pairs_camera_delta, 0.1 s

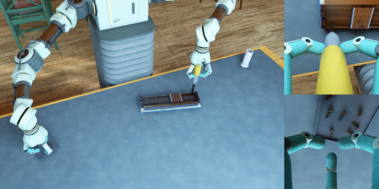R -433 240 1070, 1 68 73, 90 -32 29, 24, tips 0 -20 133, 17 10 133, -17 10 133. L 267 -96 1206, -1 69 72, -81 42 -41, 24, tips 0 23 132, 16 -9 132, -16 -8 132. Base. Camera 986, 0 -68 -73

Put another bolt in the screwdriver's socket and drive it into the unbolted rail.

R: position x=+1 y=+13 z=+13 rotation rx=+0.1 ry=-0.7 rz=+0.0 grip=-8 thumb thumb_x=+0 thumb_y=+4 thumb_z=-2 index index_x=-4 index_y=-2 index_z=-2 middle middle_x=+4 middle_y=-3 middle_z=-2 | L: position x=+0 y=+3 z=+4 rotation rx=-0.1 ry=-0.1 rz=+0.1 grip=-14 thumb thumb_x=+1 thumb_y=-15 thumb_z=-10 index index_x=-21 index_y=+14 index_z=-19 middle middle_x=+16 middle_y=+7 middle_z=-11 | base forward=+0 left=+0 turn_left=+0.0
